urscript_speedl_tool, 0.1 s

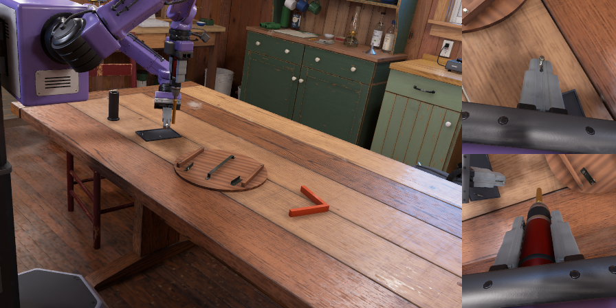R -134 368 1480, 0 100 0, 61 0 -79, 31. L -166 569 1572, 10 71 -70, -99 0 -14, 2. Base. Camera 639, 5 38 92, 99 -12 0

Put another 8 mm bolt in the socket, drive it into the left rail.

speedl(in_tool([-0.002, -0.005, -0.004, 0.00, 0.00, 0.00]), a=5) # right
rq_move(255) # right
speedl(in_tool([0.049, -0.036, 0.054, 0.03, 0.77, -0.04]), a=5) # left
rq_move(246) # left
set_base([0.000, 0.000, 0.00])
